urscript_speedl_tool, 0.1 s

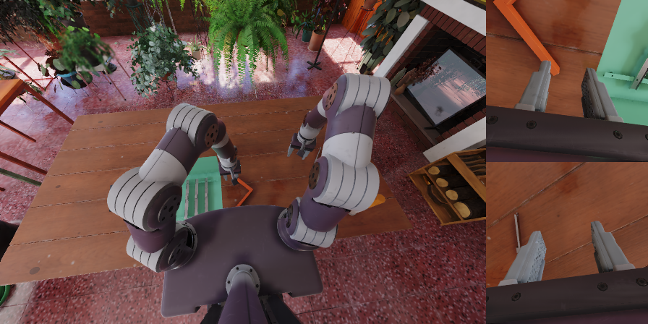R 258 660 420, -1 100 -1, -97 0 23, 58. L -59 741 340, 0 100 0, -99 0 -12, 41. Base. Camera 1590, 0 87 50, 100 0 0

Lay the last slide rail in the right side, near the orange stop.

speedl(in_tool([-0.071, -0.219, 0.075, 0.01, 0.01, 0.56]), a=5) # right
rq_move(32) # right
speedl(in_tool([-0.001, -0.005, 0.000, 0.00, 0.00, 0.00]), a=5) # left
rq_move(145) # left
set_base([0.000, 0.000, 0.00])
